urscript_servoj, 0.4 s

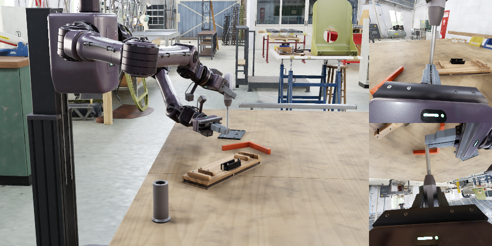R joints 83 41 -91 117 -33 -36 106, 551 34 986, 67 51 -53, -61 79 0, 29. L joints 48 49 -99 101 34 -2 -124, 537 35 850, 72 -68 -10, -69 -73 0, 2. Torso joints 684. Base. Camera 560 -1653 1265, -10 97 -22, 99 10 0
servoj([1.4501, 0.7120, -1.5798, 2.0368, -0.5714, -0.6277, 1.8491]) # right
rq_move(187) # right
servoj([0.8297, 0.8618, -1.7355, 1.7687, 0.5983, -0.0319, -2.1643]) # left
rq_move(251) # left
set_torso([0.684])
set_base([0.000, 0.000, 0.0000])

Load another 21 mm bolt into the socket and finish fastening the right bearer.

servoj([1.4431, 0.7189, -1.5913, 2.0284, -0.5415, -0.6028, 1.8160]) # right
rq_move(255) # right
servoj([0.8295, 0.8603, -1.7353, 1.7502, 0.5910, 0.0006, -2.1498]) # left
rq_move(255) # left
set_torso([0.687])
set_base([0.000, 0.000, 0.0002])
